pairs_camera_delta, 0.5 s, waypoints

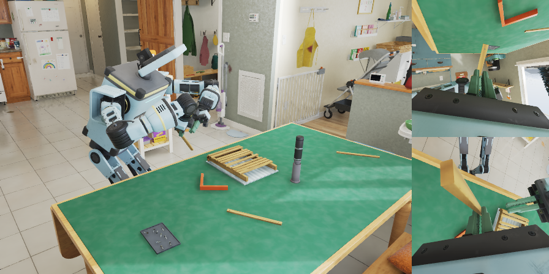R -116 -18 1553, -16 61 78, 33 -71 62, 6. L -69 -34 1643, -33 71 -62, 82 -12 -57, 7. Base. Camera 804, 0 -93 -37

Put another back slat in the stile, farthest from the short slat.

R: position x=+0 y=+0 z=+0 rotation rx=+0.1 ry=+0.0 rz=+0.0 grip=-6 | L: position x=-18 y=+38 z=-34 rotation rx=+0.0 ry=-0.3 rz=-0.1 grip=+2 | base forward=+0 left=+0 turn_left=+0.0
